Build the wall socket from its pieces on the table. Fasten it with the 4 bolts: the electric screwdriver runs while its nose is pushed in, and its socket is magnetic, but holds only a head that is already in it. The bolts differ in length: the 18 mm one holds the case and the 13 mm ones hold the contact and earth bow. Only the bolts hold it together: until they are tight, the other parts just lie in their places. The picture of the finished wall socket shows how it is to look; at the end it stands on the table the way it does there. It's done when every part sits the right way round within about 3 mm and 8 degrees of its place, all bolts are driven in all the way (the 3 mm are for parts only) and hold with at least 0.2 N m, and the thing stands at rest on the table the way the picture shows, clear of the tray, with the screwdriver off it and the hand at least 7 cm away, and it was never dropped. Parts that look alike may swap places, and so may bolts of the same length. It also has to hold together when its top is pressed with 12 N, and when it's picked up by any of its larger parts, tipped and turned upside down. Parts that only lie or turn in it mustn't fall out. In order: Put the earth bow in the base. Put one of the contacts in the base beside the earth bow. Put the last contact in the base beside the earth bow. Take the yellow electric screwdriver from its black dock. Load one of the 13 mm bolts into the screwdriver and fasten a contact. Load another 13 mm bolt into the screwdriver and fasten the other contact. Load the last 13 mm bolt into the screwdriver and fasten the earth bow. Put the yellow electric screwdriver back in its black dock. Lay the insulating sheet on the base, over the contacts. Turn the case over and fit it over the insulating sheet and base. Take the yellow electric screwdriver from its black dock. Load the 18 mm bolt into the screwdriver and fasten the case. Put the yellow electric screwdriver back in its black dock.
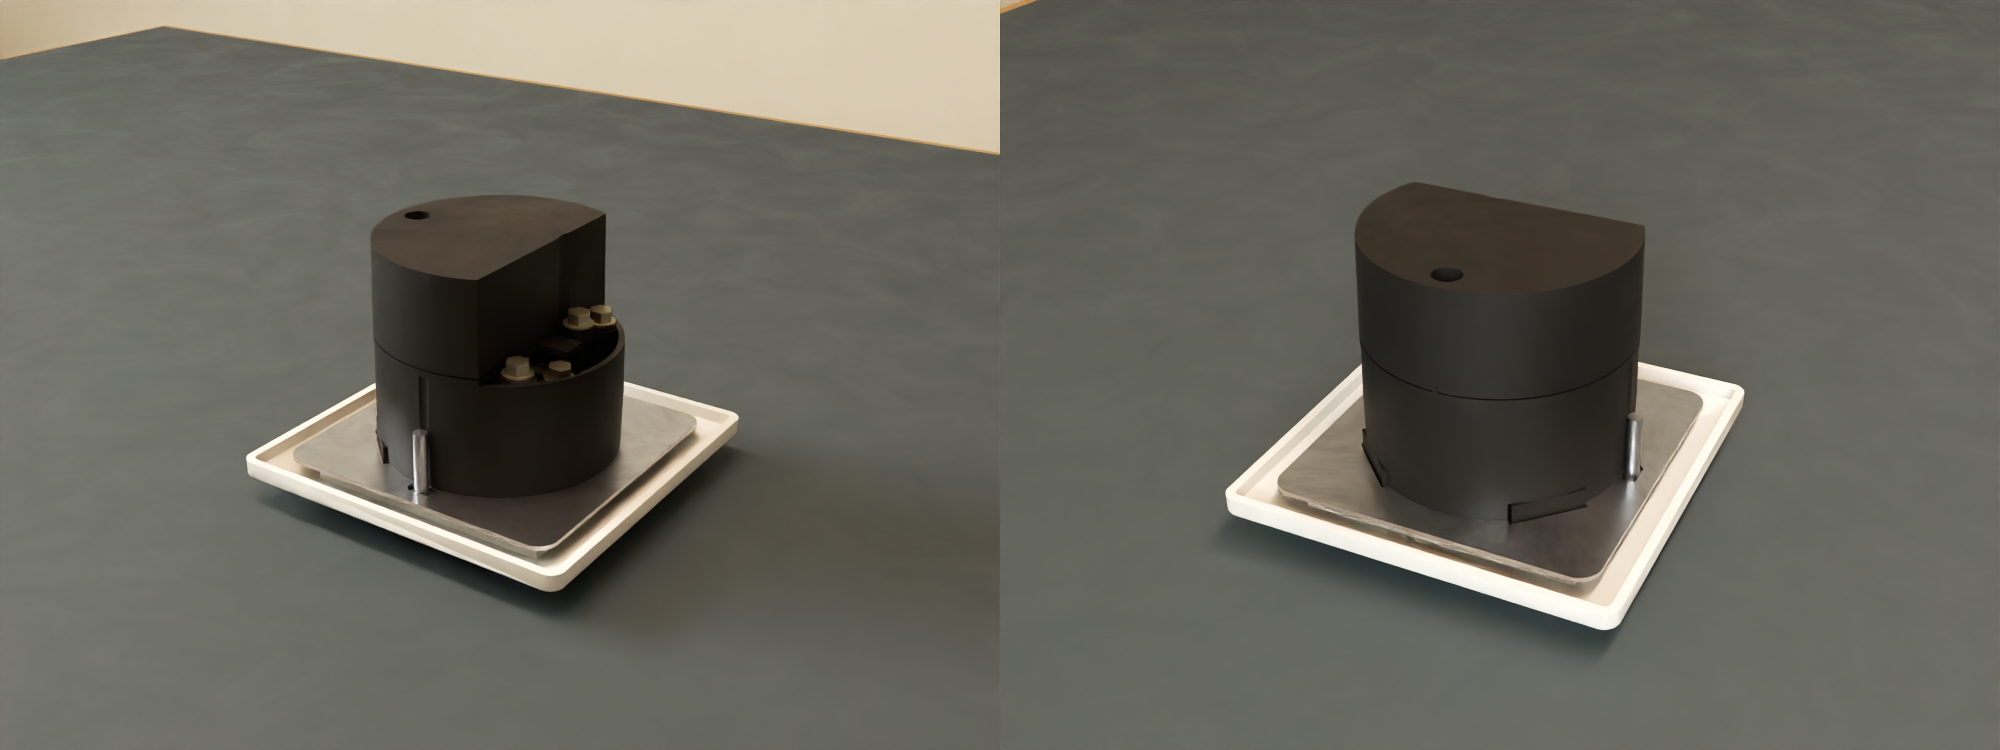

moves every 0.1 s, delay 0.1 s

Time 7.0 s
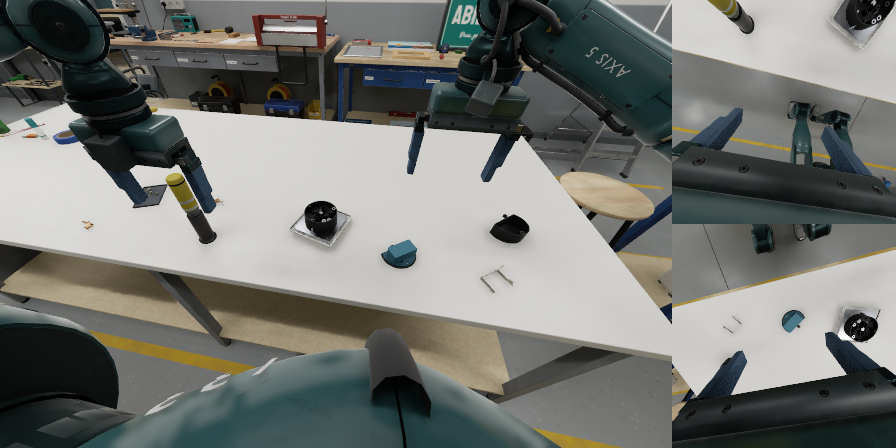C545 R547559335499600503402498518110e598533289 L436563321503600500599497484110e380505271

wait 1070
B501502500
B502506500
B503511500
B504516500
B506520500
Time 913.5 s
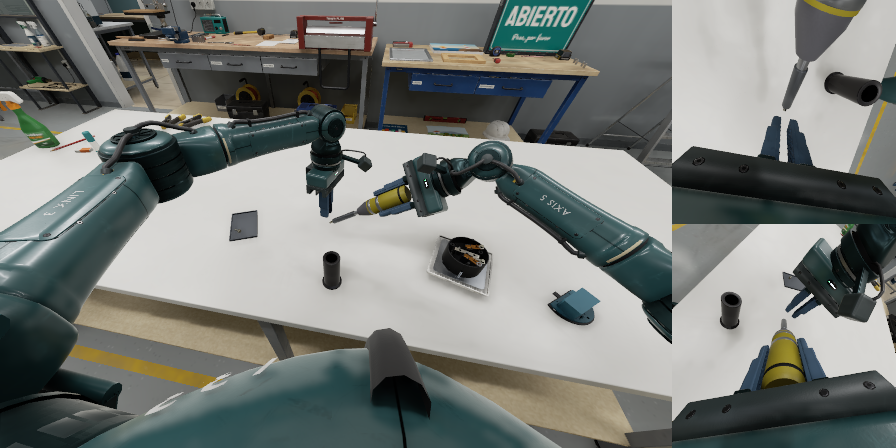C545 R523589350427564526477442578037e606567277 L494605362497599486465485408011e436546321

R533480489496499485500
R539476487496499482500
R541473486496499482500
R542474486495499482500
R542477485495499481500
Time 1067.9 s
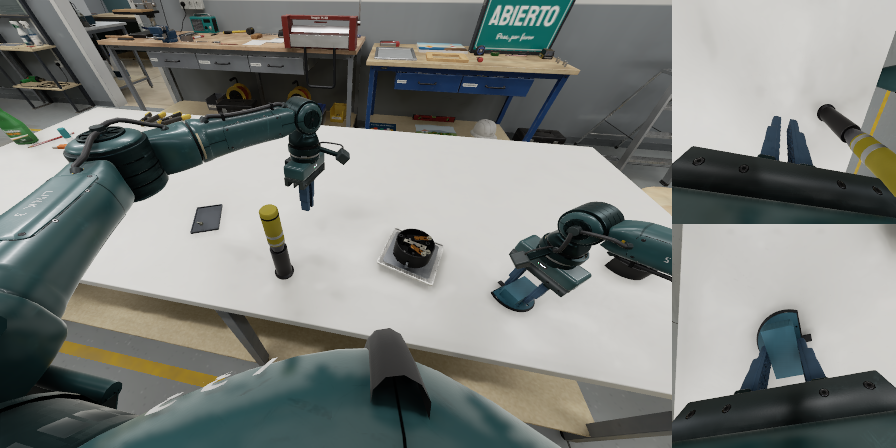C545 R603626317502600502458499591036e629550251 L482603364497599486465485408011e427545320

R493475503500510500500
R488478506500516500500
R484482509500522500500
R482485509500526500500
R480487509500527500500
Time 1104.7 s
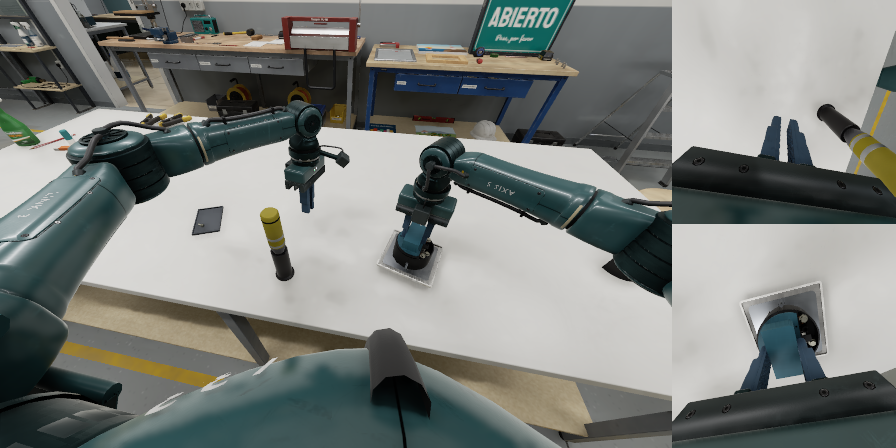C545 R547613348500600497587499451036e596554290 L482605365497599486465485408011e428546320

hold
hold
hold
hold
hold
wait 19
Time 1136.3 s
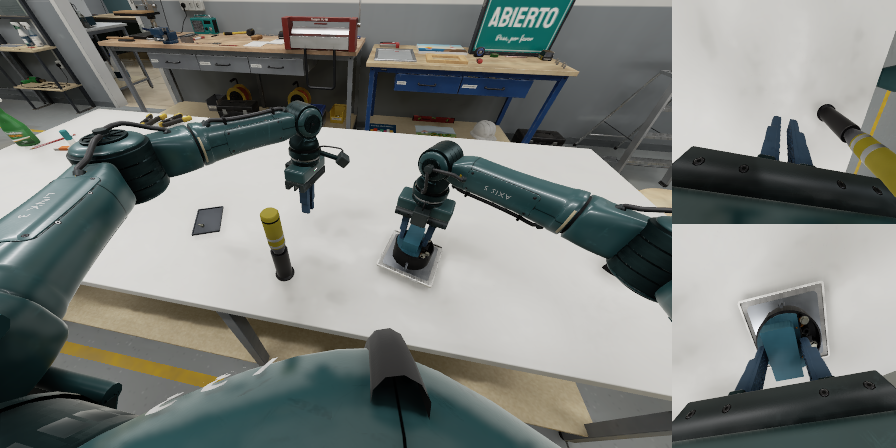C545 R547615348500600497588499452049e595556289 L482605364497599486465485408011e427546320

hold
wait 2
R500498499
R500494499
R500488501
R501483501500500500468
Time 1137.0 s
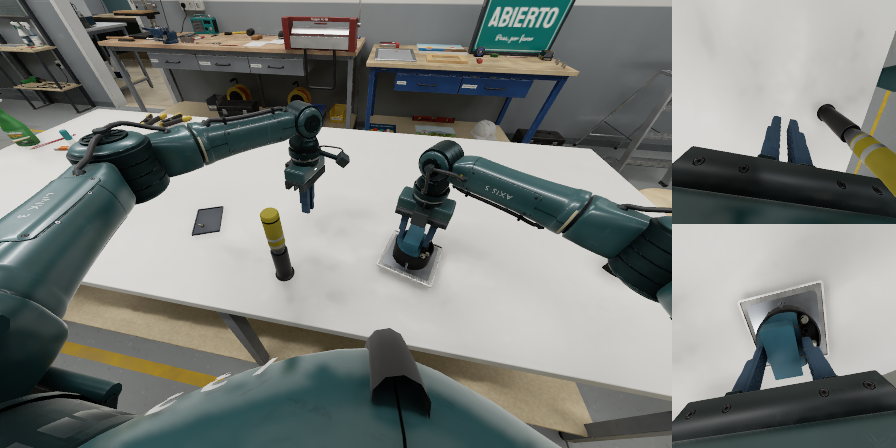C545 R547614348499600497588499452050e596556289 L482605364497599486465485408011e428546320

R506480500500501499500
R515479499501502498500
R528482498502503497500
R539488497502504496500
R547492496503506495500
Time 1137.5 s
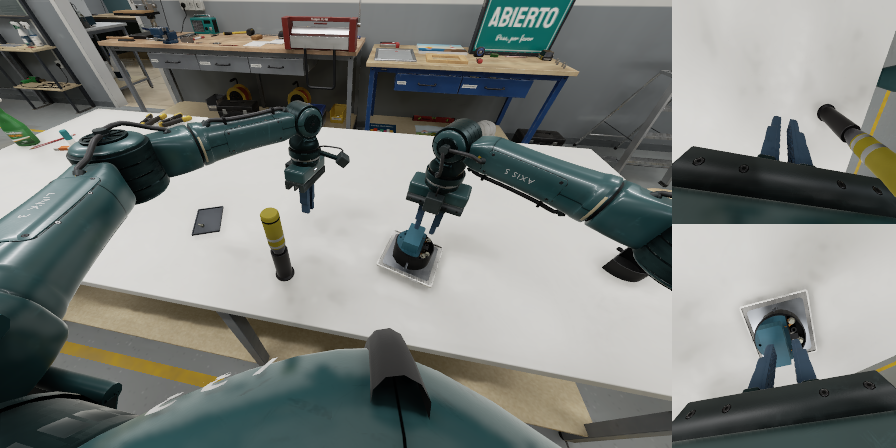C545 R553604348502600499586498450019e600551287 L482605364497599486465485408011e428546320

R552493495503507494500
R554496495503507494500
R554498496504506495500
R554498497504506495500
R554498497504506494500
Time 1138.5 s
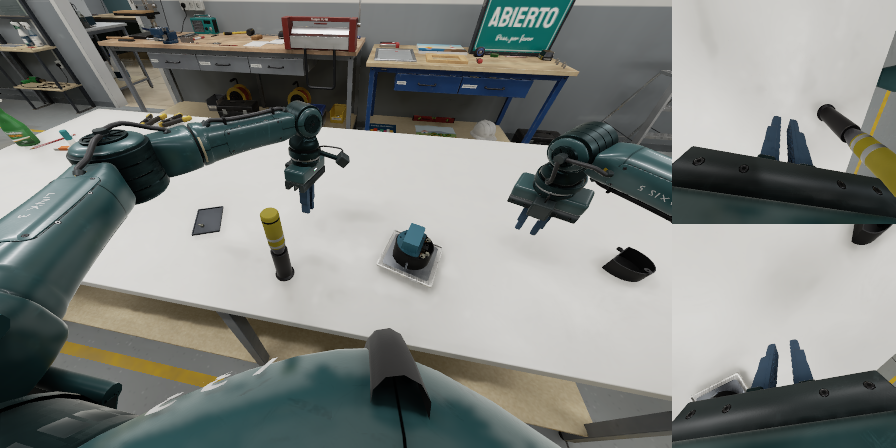C545 R610600344523597510571491430018e623547265 L482605364497599486465485408011e428546320

R551508498505506495500
R552509498505506495500
R552511497505506495500
R553512497506506495500e505500489
R553512497506506495500
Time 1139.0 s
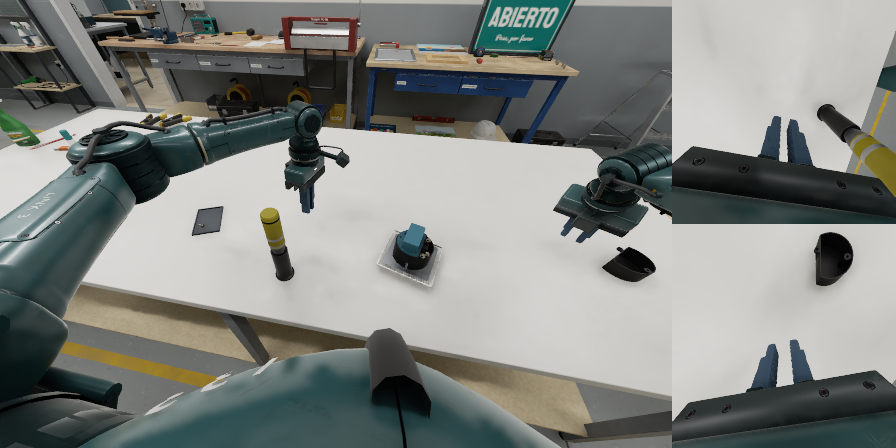C545 R638605342533593515561491422018e627549257 L482605364497599486465485408011e427546320

R553511496506506495500
R552513496506505495500
R548515498506505495500
R542518500506505495500
R530519503506505496500
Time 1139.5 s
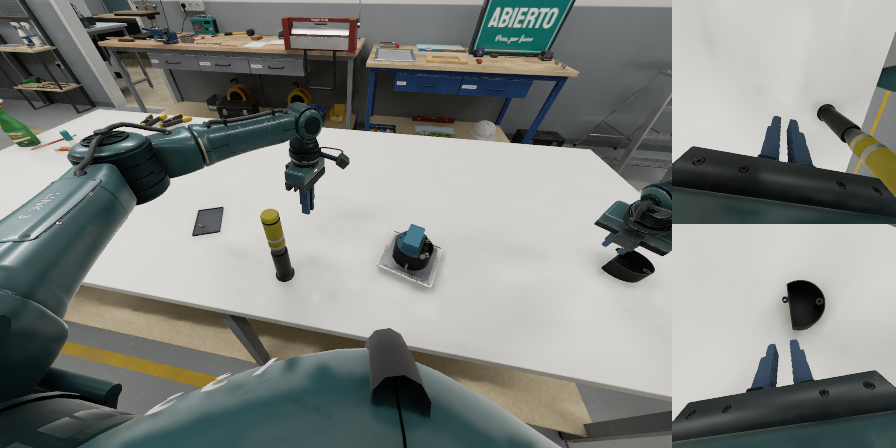C545 R667613341543588521552495415018e628551254 L482606364497599486465485408011e428546320

R519518504505504496500
R509513504
R504507503502501499500
R501503502
hold
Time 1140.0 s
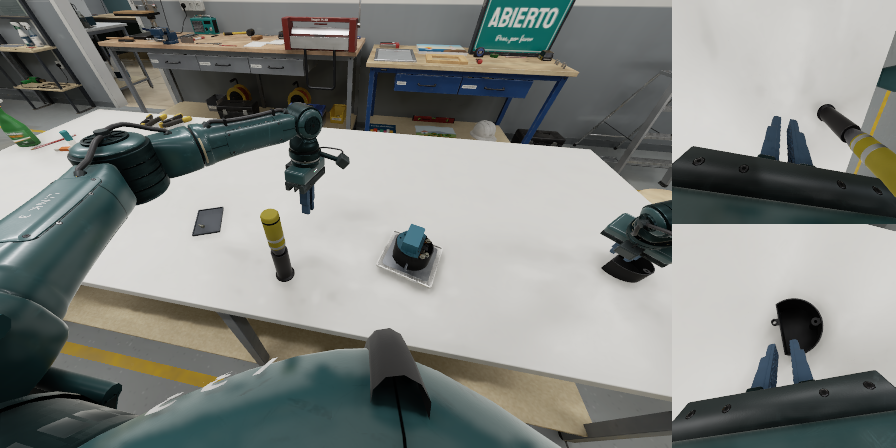C545 R677620342548584525547499412018e625556257 L482606364497599486465485408011e428546320

hold
hold
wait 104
R501501500
R502503500
R504507502
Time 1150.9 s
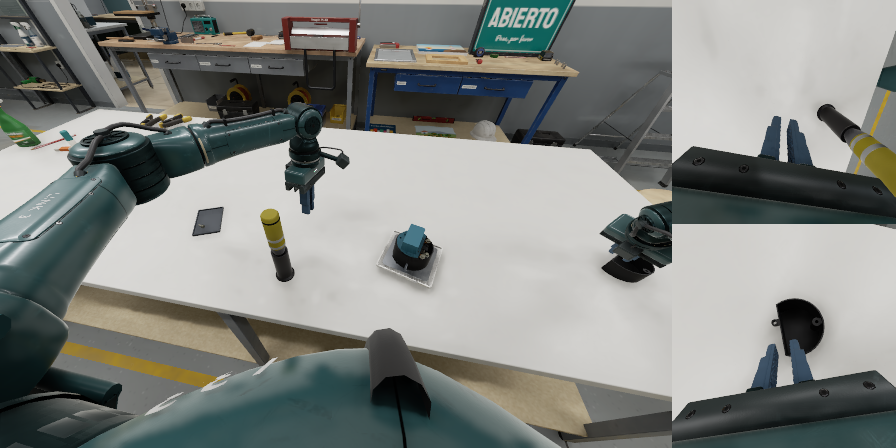C545 R677621342548584525547499412018e625556257 L482606364497599486465485408011e428546320

R506511503
R507514504500500499500
R507514504
R506511504
R504507502
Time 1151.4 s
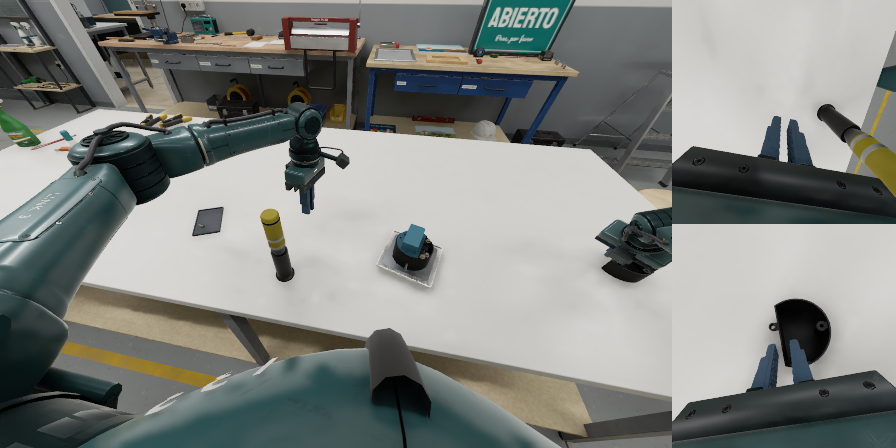C545 R680627344549584525547499412018e621559262 L482606364497599486465485408011e428546320

R502504501
hold
hold
hold
R501500500500500500482
hold
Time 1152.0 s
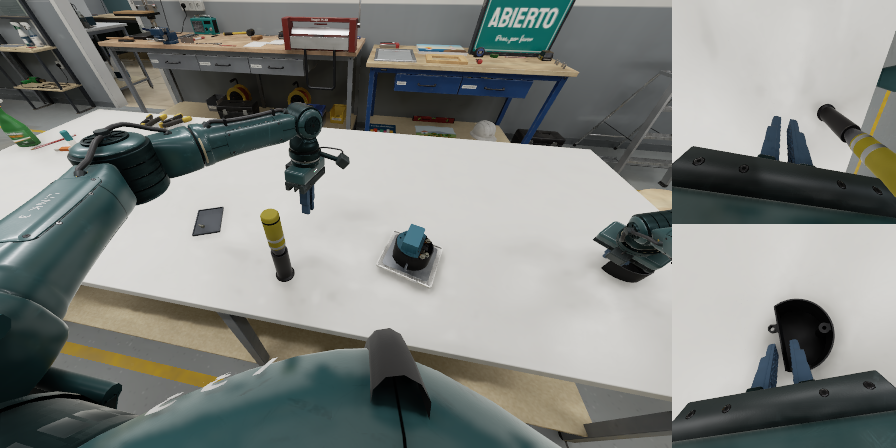C545 R681628345549584525547499412018e620560265 L482606364497599486465485408011e428546320

hold
hold
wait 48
R500500500
R500498500 L503499500500500499500
R500495500 L506498499500501498540
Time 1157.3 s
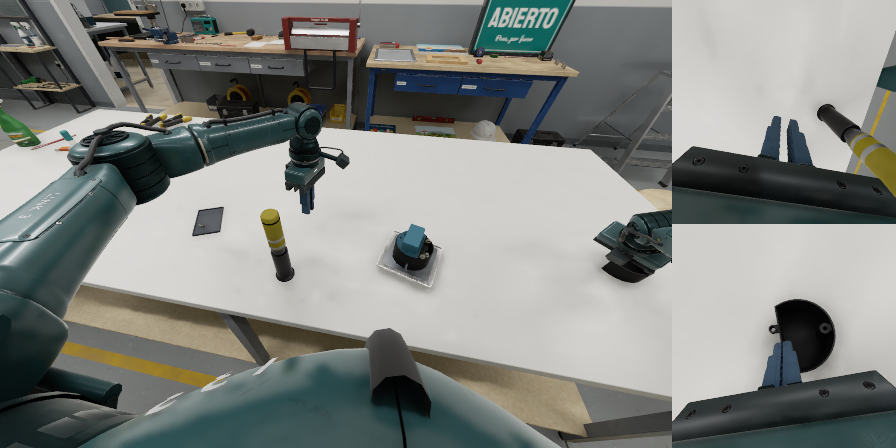C545 R681628345549583525547499412001e619560265 L482606364497599486465485408011e428546320

R499488500 L515497495499502495540
R496481500501500502500 L526494490499504491540
R488477500505501506500 L537492486500505487540
R478475499508502510500 L545490484500506484540
R467477498512502515500 L550488483500507483540
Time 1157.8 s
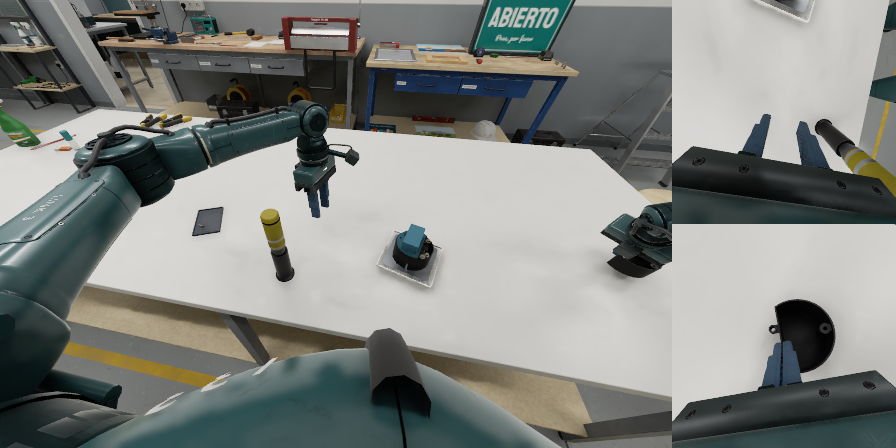C545 R679621344546585527546503411001e623557260 L493603361509598485458490410042e429547320

R460481497515502520500 L551487483500507483533
R455483496516503523500 L552486483500506482500e511506501
R451482496515503525500 L551485483501506482500
R448482497514503527500 L549485485502506483500
R447482498513502528500 L549485485502506482500
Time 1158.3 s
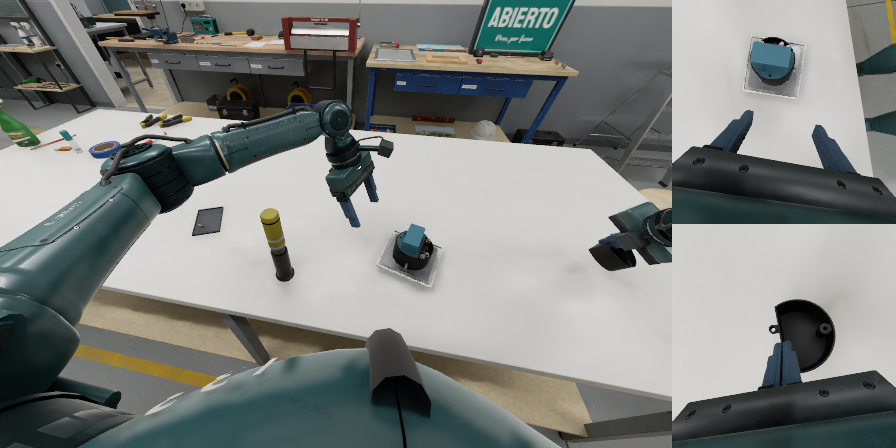C545 R657610343517586548534541415001e632552241 L521595352537591483447506416084e434551321

R448482498511502528500 L550486484503505482500
R450481496510502528500 L550485484503505482500e517509499
R451480495509501529500 L551486483504505482500
R451479495508500529500 L550488483504504482500
R450479495506500530500 L549488483504504483500
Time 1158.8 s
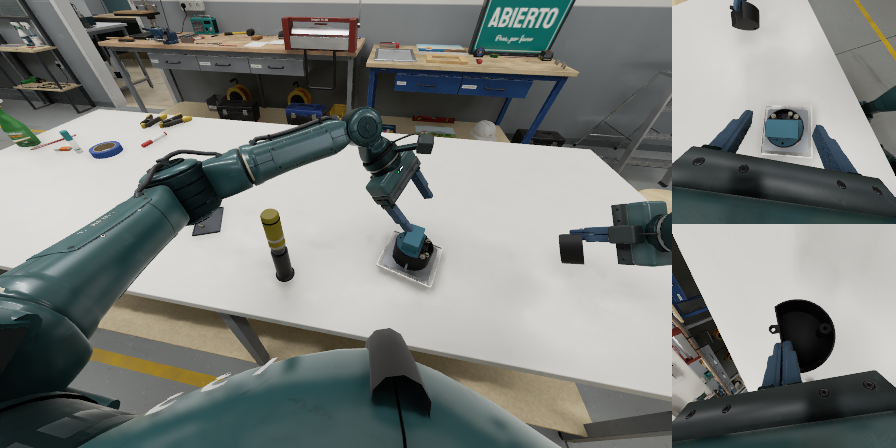C545 R630600341478573564502566425001e634549229 L548587343563576482444528422084e444557320

R450479495504499530500 L547487486504504483500
R450479494503498530500 L544491488504503486500e524510495
R451480493503497530500e500500495 L541498489504502489500
R457482494502496527500 L532502492503501493500
R464484495501496523500 L523507494501500496500
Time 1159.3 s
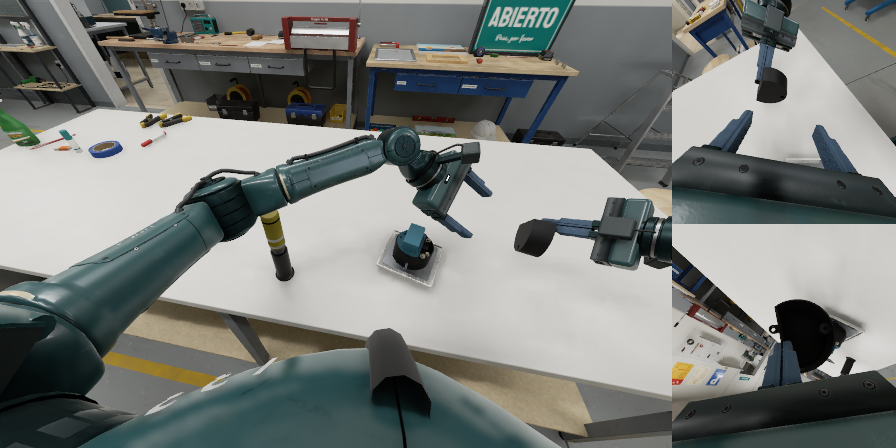C545 R603588337443546568467563430001e634548224 L573582335580557482449549429084e458563317

R475489497500497516500 L513508497
R486494499500498508500 L507505499
R494497500500499503500 L503502500
hold
R500500500
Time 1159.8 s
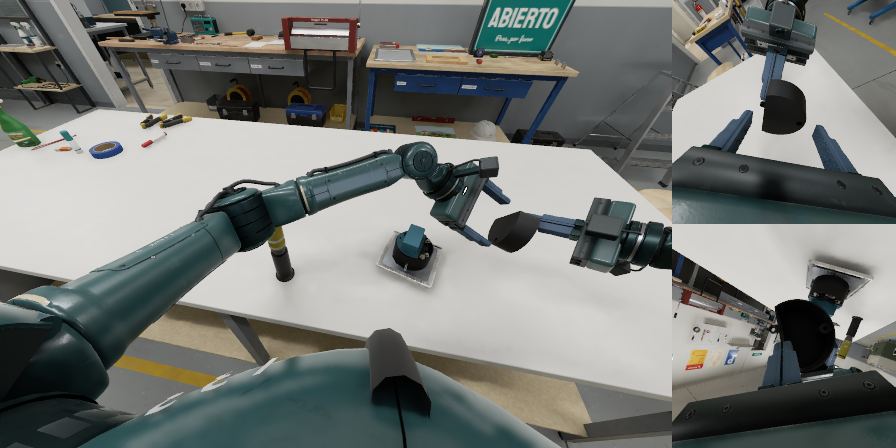C545 R591584336431530566455554429001e634550224 L580585333582554482451551429084e464565315

hold
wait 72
L502502499
L505504499
L508508498
L511510498
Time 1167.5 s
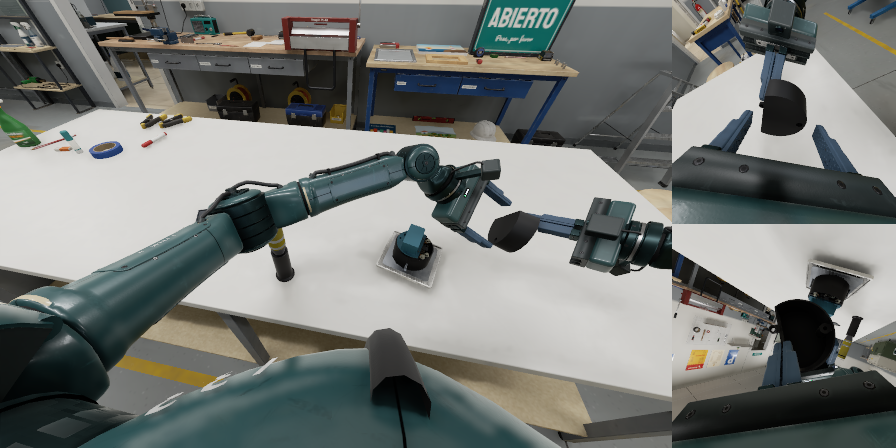C545 R591584336431530566455554429001e634550224 L582586333582555482451551429084e464565315

L512510498
L512508499
L508505500
L505503500500500499474
hold
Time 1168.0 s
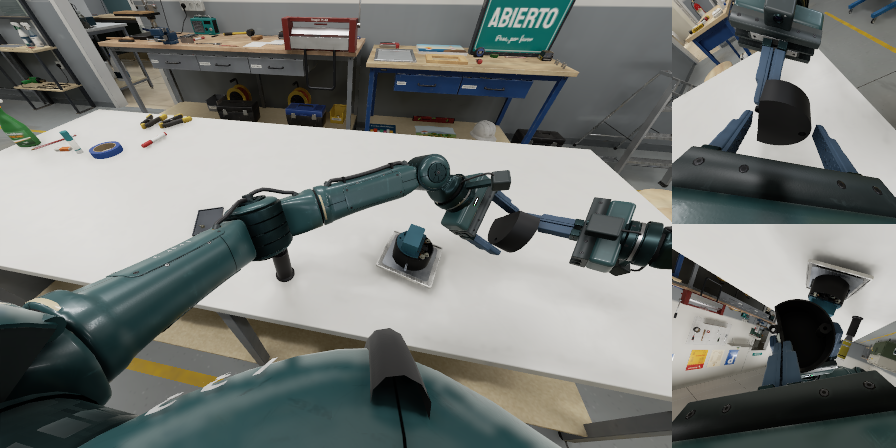C545 R591584336431530566455554429001e634550224 L587590332582554482451551429084e470567312

hold
hold
L500500500
hold
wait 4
R500500500500500500515
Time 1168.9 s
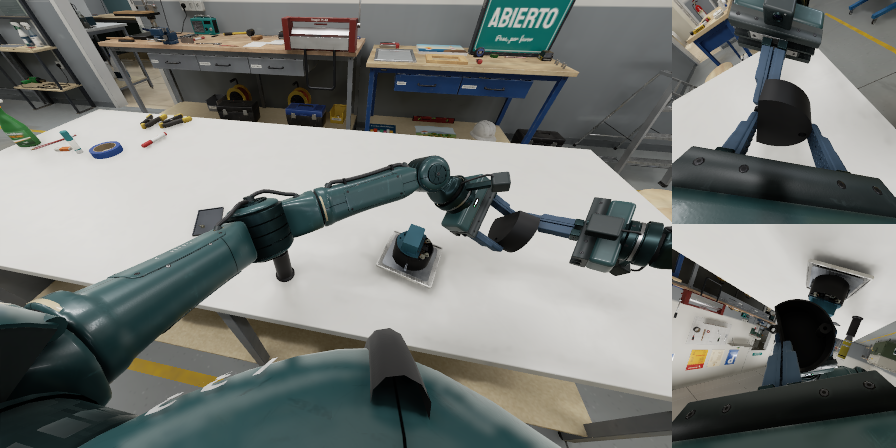C545 R591584336431529566455554429001e634550224 L587591332582554482451551429066e471567312

hold
hold
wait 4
R501500499
R503499497
R508498492
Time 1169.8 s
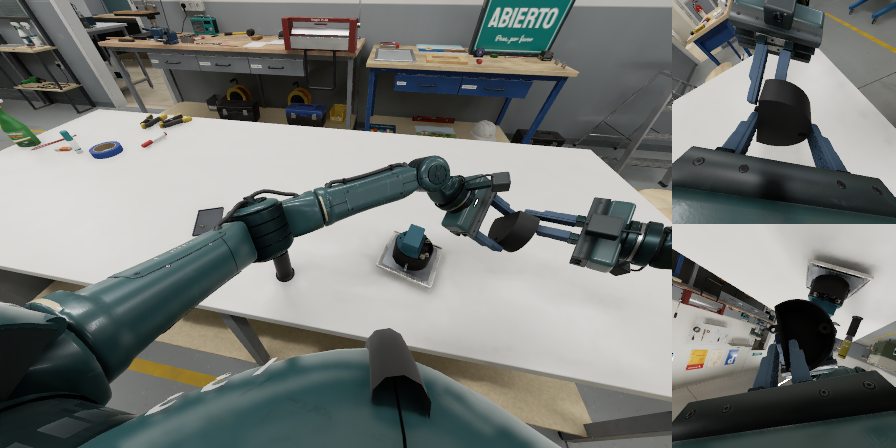C545 R592584336431529566455554429016e634550224 L587591332582554482451551429066e471567312

R512496488
R514495485 L498500500502500501500
R513494485 L496501501504501502500
R509495490 L492501503509503504500
R505497494 L487502506515504506500
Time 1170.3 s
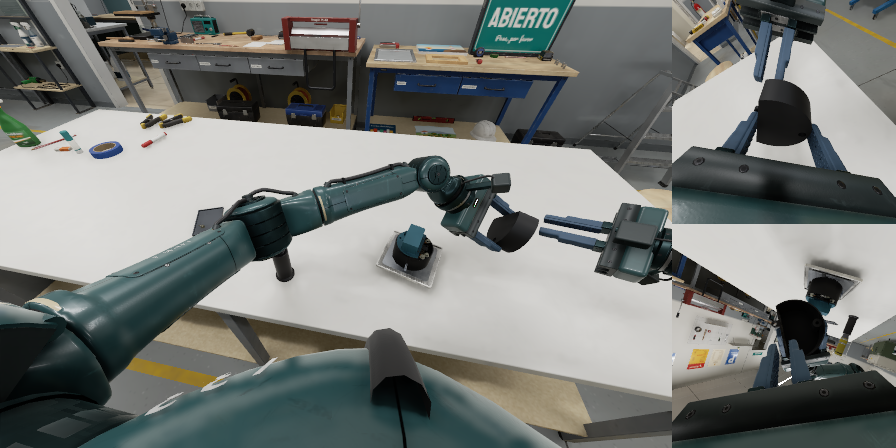C545 R598582330431530566455554429016e634545218 L586591333582555483450553431066e470567313

R502499498 L482504508520506508500
L479504508523508510500
L478504509524510512500e488479511
L478503510523510513500
L478504510522511514500
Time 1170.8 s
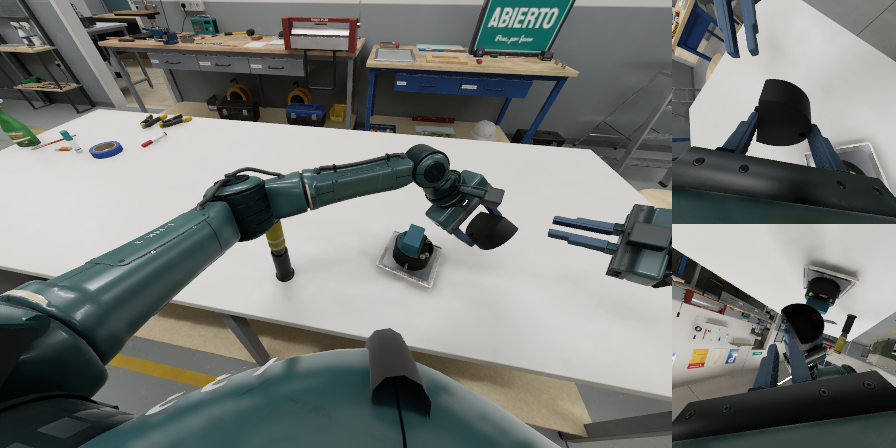C545 R599580328431529566455554429016e634544217 L577592336570571497434564461066e464558317

L477504510522512514500
L477505510521512515500
L477504510520513516500
L477503509518514517500
L477504509518514518500
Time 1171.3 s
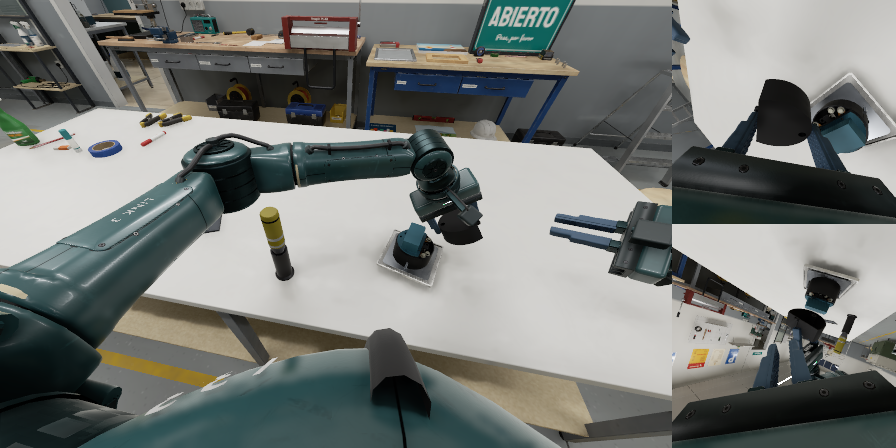C545 R599579328431529566455554429016e634543217 L565594342550585516414550502066e461548320

L477503509517514518500
L477502509515514519500e501480500
L478504508513513518500
L481506506511512516500
L486508505508509512500
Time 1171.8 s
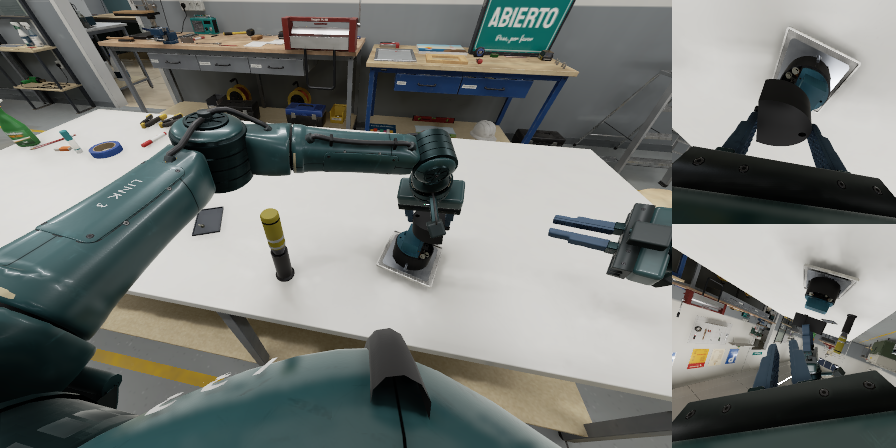C545 R599580328431529566455554429016e634544217 L552597346526591533408514536066e461540320

L492508504505506508500
L497507502502502504500
L499505501
L499502501500500500500
hold
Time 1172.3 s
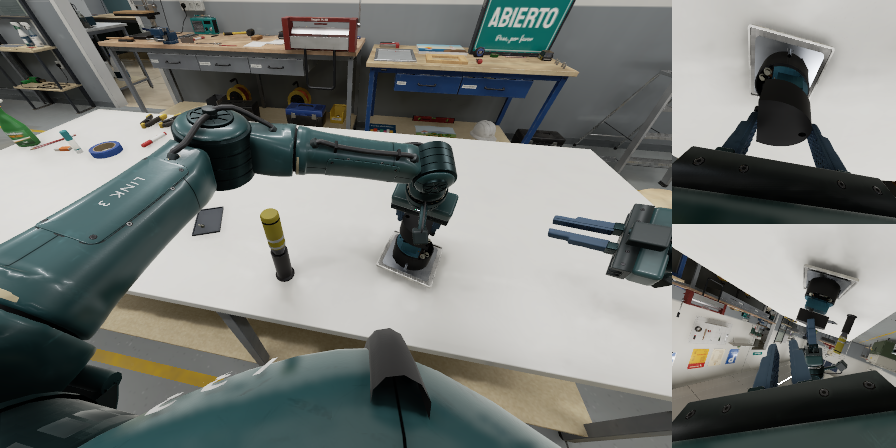C545 R599581328431529566455554429016e634544217 L547601348517591538411498545066e462539320

L500500500
hold
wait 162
L500501500
L500503500
L500506500
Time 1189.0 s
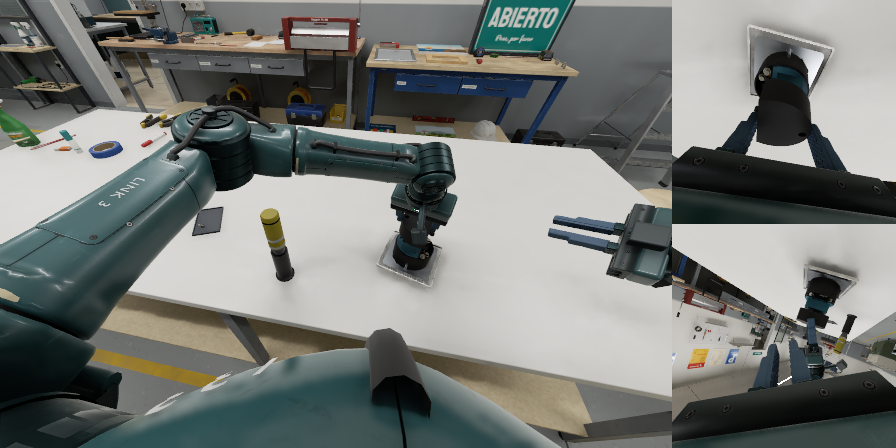C545 R599581328431529566455554429016e634544217 L547602348518591538411498545066e462539320

L501510500
L501513501
L500514500
L500513499
L500511499
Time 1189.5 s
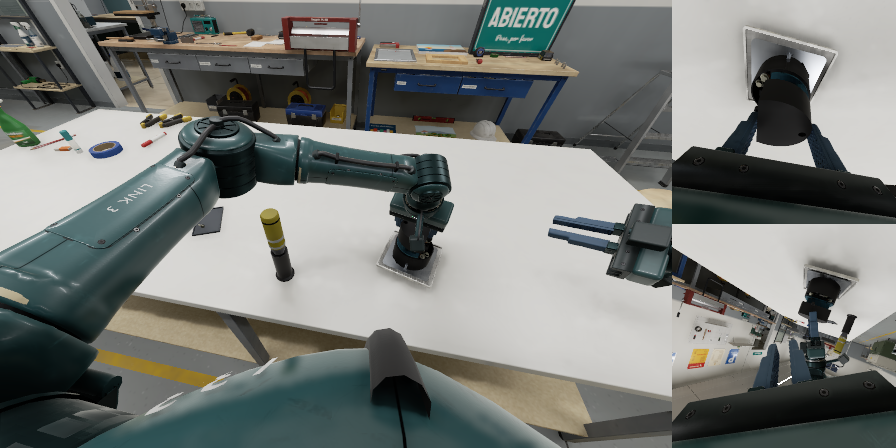C545 R599581328431529566455554429016e634544217 L547607348518591538411498545066e462542320

L499508500
L499506500
L500505500
L500504500
L500503500
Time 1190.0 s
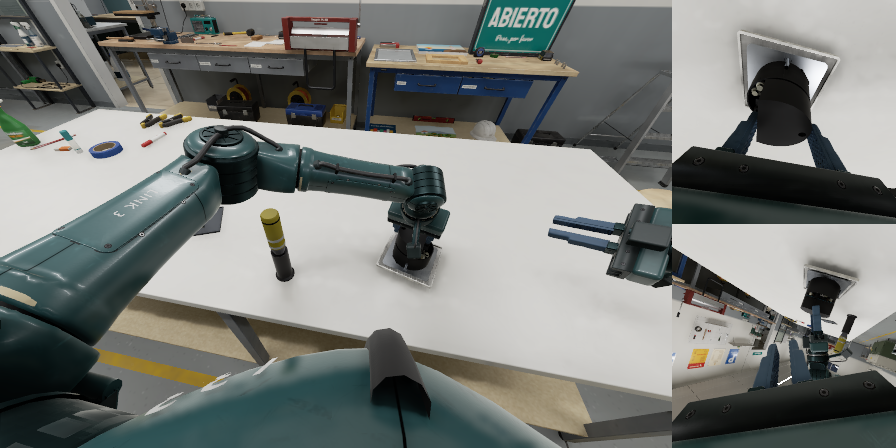C545 R599580328431529566455554429016e634544217 L547611348518591538411498545066e463545320

hold
hold
L500502500
hold
hold
hold
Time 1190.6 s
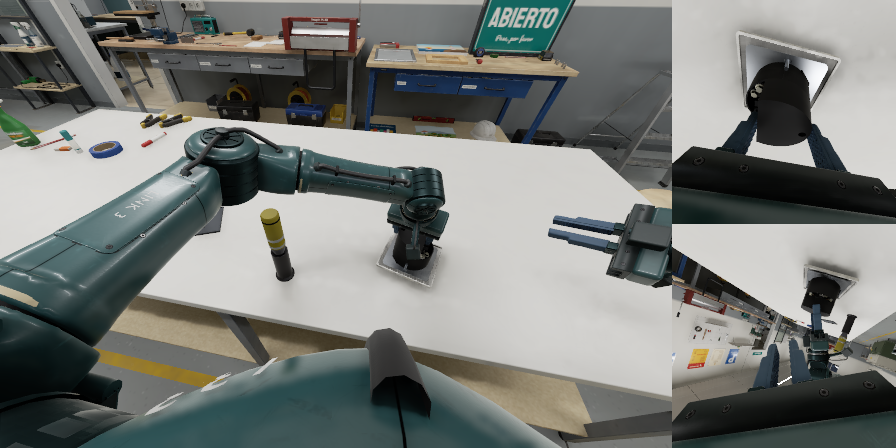C545 R599580328431529566455554429016e634544217 L547612348518591538411498545066e463545320

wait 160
L500501500500500500514
L500501500500500500512
L500500500
hold
hold
hold
hold
L500498499
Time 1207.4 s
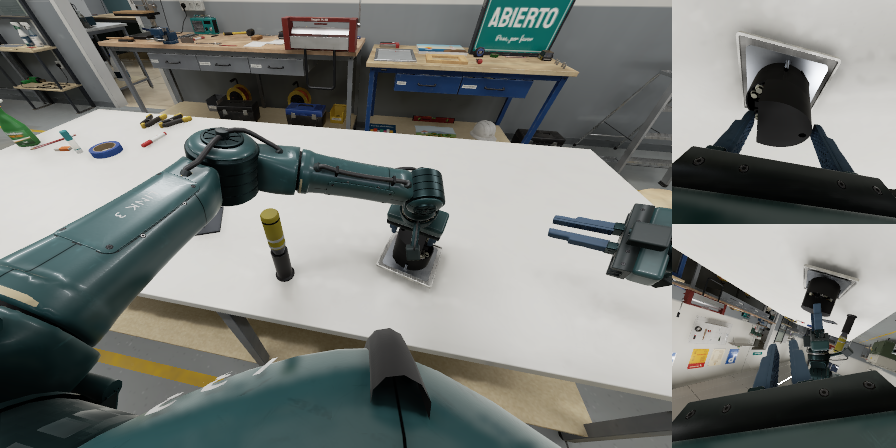C545 R599580328431529566455554429016e634544217 L547612348518591538411498545078e463545320

L499496498
L497490495
L495483493
L495479493
L496481494e496485501
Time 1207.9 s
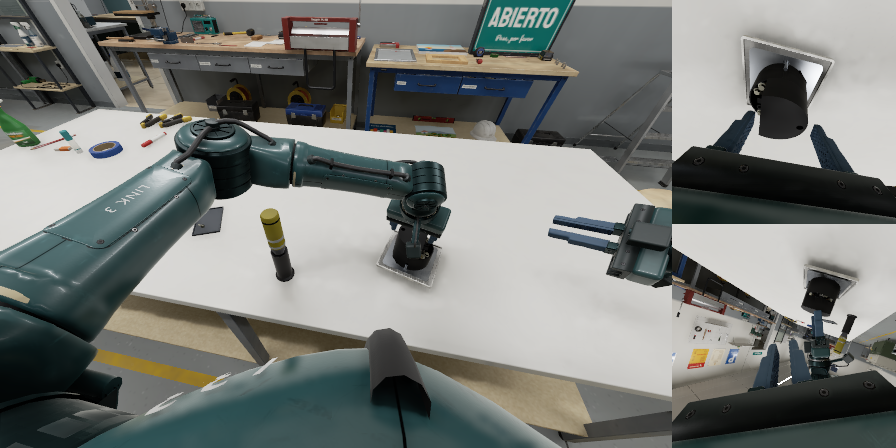C545 R599580328431529566455554429016e634544217 L546607346518591538411498545078e461543320

Re500500500 L498487496
L499493498
hold
L500498500
L500500499
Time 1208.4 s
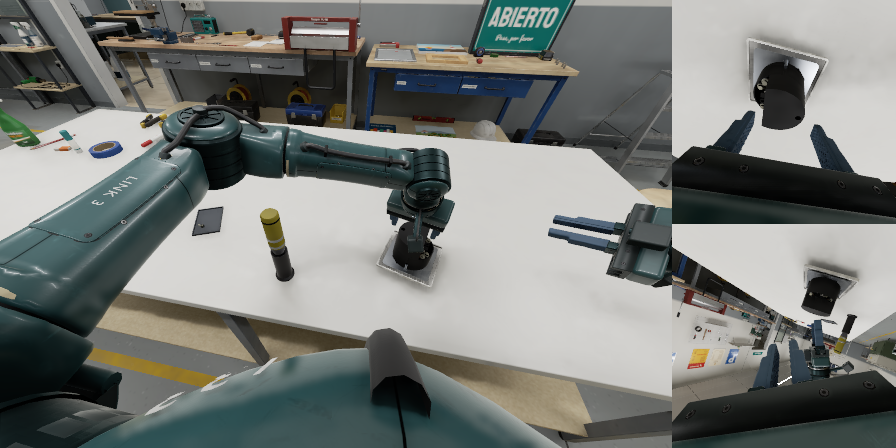C545 R599580328431529566455554429016e634544217 L545602344518591538411498545078e459539321

hold
hold
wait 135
B500503500
B500508500
B500515500
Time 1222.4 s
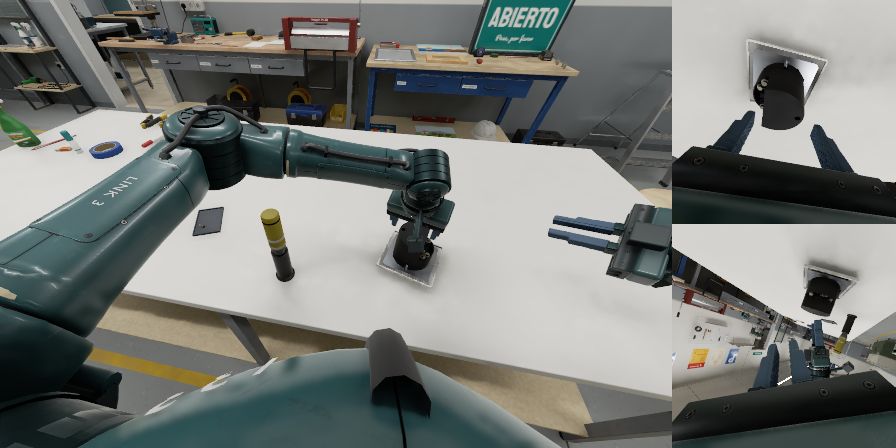C545 R599581328431529566455554429016e634544217 L545602344518591538411498545078e459539321

B500522500
B500527500
B500531500
B501533500
B501534500
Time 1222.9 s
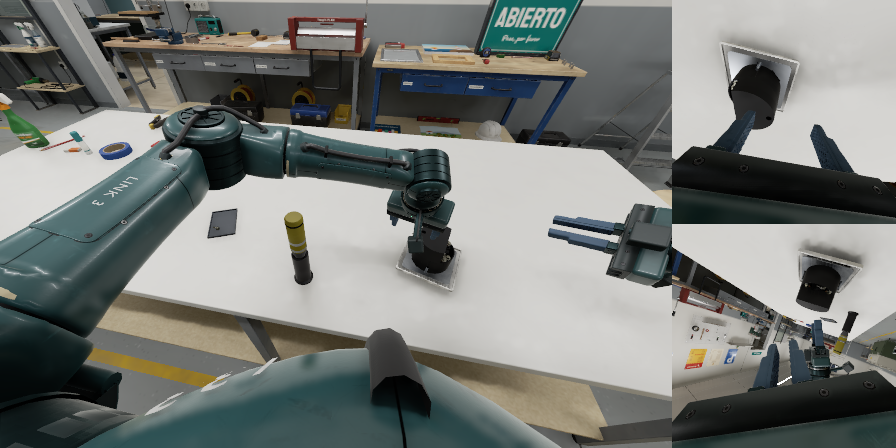C545 R599581328431529566455554429016e636544217 L545602344518591538411498545078e461539320

B500533500
B500532500
B500529500
B500524500
B500518500
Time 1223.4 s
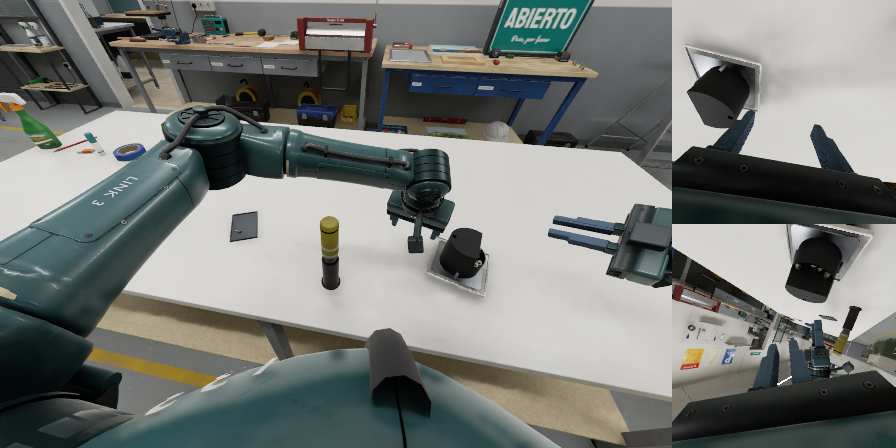C545 R599580328431530566455554429016e636544217 L545602344518591538411499545078e461539320

B500511499
B500505499
hold
hold
hold
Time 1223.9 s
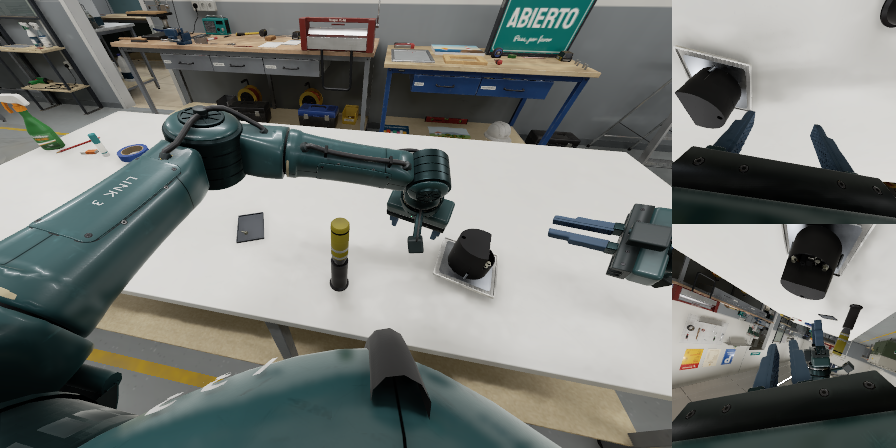C545 R599581328431529566455554429016e634544217 L545602344518591538411498545078e459539321

hold
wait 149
R499500500 L499500501
R497500500500499498500 L496501502500498500500
R492500501500499495540 L492502505499496500460
R480500501501497490500 L484504512498491500460
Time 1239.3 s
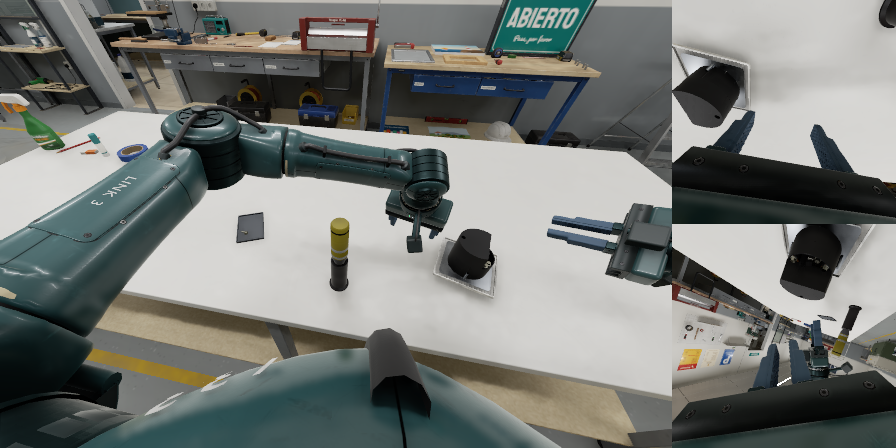C545 R598581328431531565457555428016e634544217 L544602345517591538410498544078e458539321

R468500501501494484500 L475506518497486499460
R459499502501492479500 L466507522497481499460
R454497503501491477500 L461507524497478499460
R449497501501489476500 L458507525497477499468
R448497500500488475500 L456508524496477499500
